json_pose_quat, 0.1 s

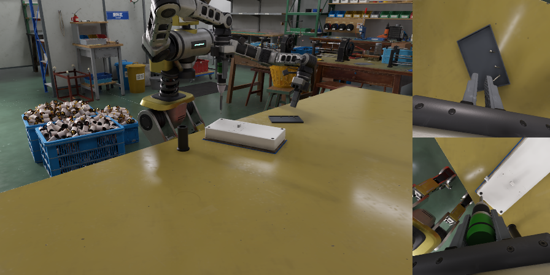R 292 -103 241, 0 0 -100, 87 -50 0, 36. L 502 212 74, -13 -32 -94, 2 95 -32, 14. Base. Camera 976 -1280 490, -51 78 -36, 84 54 0
{"right": {"position": [0.292, -0.103, 0.241], "rotation": [0.001, 0.865, 0.501, 0.002], "gripper": 0.036}, "left": {"position": [0.502, 0.212, 0.074], "rotation": [0.063, -0.022, -0.985, 0.162], "gripper": 0.014}, "base": [0.000, 0.000, 0.000]}

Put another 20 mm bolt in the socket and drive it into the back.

{"right": {"position": [0.292, -0.103, 0.243], "rotation": [0.002, 0.865, 0.501, 0.002], "gripper": 0.027}, "left": {"position": [0.509, 0.227, 0.058], "rotation": [0.022, -0.100, -0.992, 0.071], "gripper": 0.010}}
